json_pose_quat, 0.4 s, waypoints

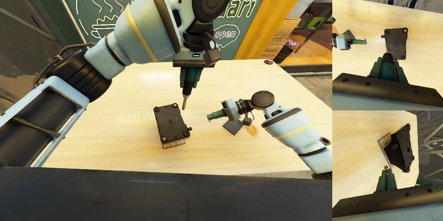R 486 -204 120, -1 80 -60, -1 60 80, 4. L 471 -60 337, 0 0 -100, 0 100 0, 31. Base. Camera 173 3 578, 60 2 -80, 4 -100 0
{"right": {"position": [0.486, -0.204, 0.120], "rotation": [0.003, 0.006, -0.895, -0.446], "gripper": 0.004}, "left": {"position": [0.471, -0.060, 0.337], "rotation": [0.002, -0.001, 1.000, -0.002], "gripper": 0.031}, "base": [0.000, 0.000, 0.000]}

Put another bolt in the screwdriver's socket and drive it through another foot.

{"right": {"position": [0.477, -0.163, 0.137], "rotation": [0.207, -0.314, -0.778, -0.503], "gripper": 0.000}, "left": {"rotation": [0.003, 0.000, 1.000, -0.002], "gripper": 0.000}}
